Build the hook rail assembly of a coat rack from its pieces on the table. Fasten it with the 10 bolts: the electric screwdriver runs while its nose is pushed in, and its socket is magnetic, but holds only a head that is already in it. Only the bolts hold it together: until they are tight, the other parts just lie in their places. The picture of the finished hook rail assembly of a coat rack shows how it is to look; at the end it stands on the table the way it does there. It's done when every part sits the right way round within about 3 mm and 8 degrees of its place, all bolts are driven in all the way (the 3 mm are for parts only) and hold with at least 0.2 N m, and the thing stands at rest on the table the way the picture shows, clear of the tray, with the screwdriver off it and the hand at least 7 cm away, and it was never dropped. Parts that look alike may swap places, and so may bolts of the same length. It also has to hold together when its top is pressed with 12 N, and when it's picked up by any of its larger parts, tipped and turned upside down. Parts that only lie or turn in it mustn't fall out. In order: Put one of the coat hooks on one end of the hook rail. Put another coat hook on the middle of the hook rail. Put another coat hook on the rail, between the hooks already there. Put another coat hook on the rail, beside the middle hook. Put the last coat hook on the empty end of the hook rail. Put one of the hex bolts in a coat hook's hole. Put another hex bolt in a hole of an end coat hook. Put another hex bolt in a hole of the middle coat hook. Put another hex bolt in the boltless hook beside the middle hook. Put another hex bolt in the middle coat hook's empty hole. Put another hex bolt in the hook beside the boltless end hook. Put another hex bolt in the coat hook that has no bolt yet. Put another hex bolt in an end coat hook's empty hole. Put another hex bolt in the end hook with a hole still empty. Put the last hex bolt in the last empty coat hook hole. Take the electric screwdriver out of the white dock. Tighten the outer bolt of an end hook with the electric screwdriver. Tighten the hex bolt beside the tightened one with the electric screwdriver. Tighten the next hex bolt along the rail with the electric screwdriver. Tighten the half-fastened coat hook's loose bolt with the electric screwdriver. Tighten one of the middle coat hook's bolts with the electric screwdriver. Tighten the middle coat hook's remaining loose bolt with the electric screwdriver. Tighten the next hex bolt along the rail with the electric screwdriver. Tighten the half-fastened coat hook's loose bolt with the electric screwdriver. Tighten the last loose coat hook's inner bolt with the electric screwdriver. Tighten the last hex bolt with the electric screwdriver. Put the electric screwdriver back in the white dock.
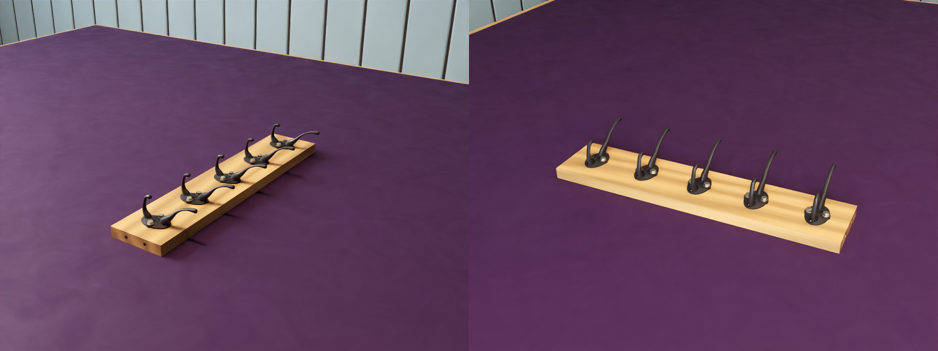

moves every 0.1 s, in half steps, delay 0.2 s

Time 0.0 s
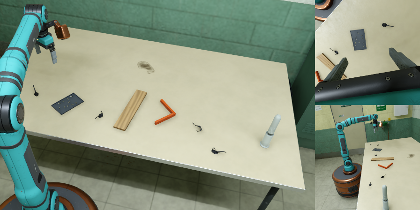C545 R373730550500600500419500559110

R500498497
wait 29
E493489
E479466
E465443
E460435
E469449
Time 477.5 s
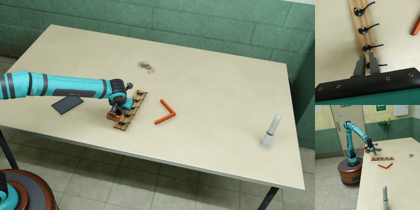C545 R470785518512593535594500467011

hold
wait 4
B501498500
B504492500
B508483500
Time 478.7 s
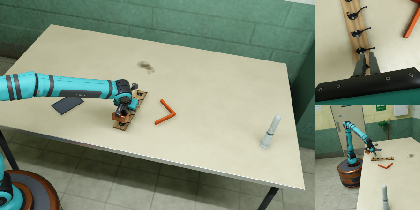C545 R478784516512593535594500467011

B524448500
B526443500
B528439499
B530435499
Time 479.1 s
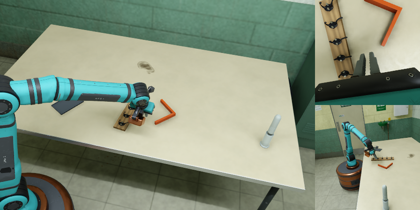C545 R499784512512593535594500467011

B531433500
B531432500
B531432500
B531433500
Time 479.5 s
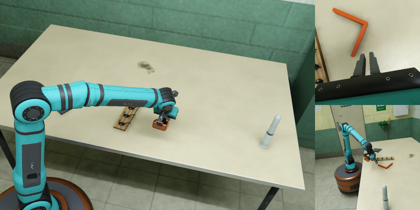C545 R528784506512593535594500467011

B530434500
B529437499
B527441499
B525446500
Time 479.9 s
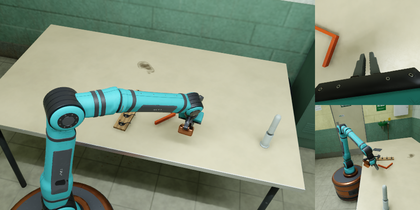C545 R557784499512593535594500467011

B522452500
B519458500
B516465500
B513472500
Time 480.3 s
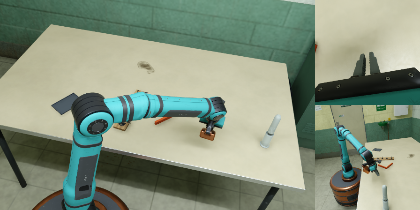C545 R580784494512593535594500467011

B509480500
B505488500
hold
hold
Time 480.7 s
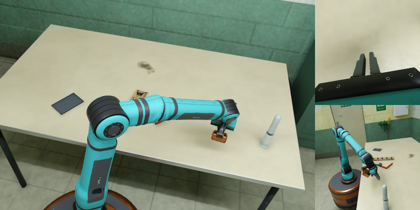C545 R592784492512593535594501467011

hold
hold
hold
hold
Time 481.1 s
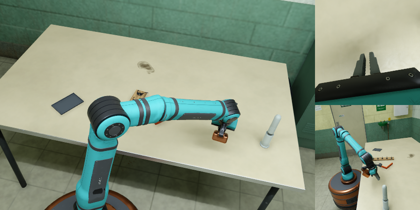C545 R592784492512593535594500467011

hold
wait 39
R497496499500500500536
R497488499499498498500
R497474499499494498500
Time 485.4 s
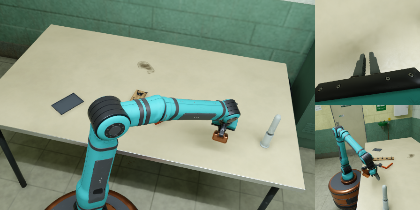C545 R592784492512593535594500467015

R498454501496484495500
R498434501495472493500
R498418501492456490500
R500406500490444486500
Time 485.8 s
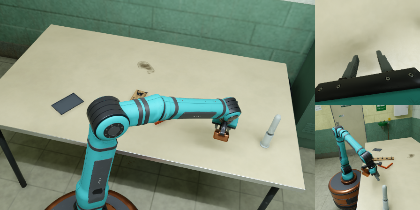C545 R592780491512593535596499471047

R502400500488436484500
R508398499485430482500
R512400499485428483500
R520404499485426483500
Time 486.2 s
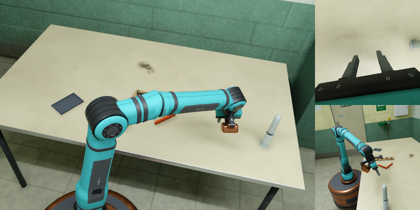C545 R592766491508594532600491501047

R533412499484424483500
R548420498484424483500
R563432497484424485500
R574444496484426487500
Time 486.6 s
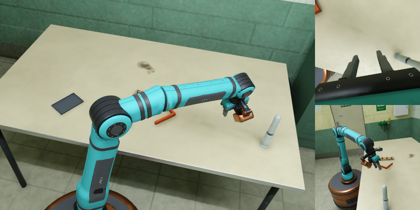C545 R596751491505596527589483542047

R584458494485426487500
R589468494483426489500
R593480494483426488500
R596490494483426491500
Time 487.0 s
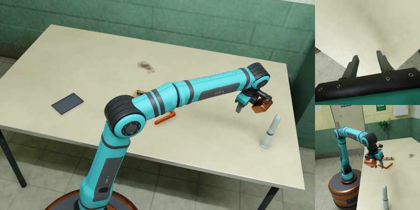C545 R608743491503598520564483575047

R599496493484426493500
R599498493486428493500
R602500494486430496500
R605498493487432497500
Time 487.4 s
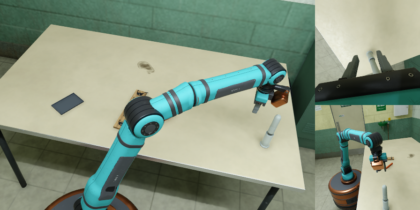C545 R624741490502599511527489596047

R606498493488438498500
R602498493488444499500
R588498492490456500500
R573496493492468501500
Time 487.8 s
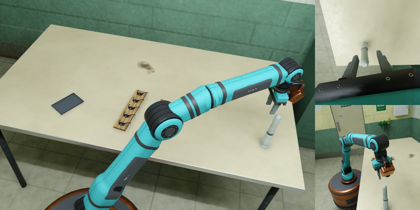C545 R641741489501600504491496599047

R554498494496480501500
R538496496
R519498497
R509496498
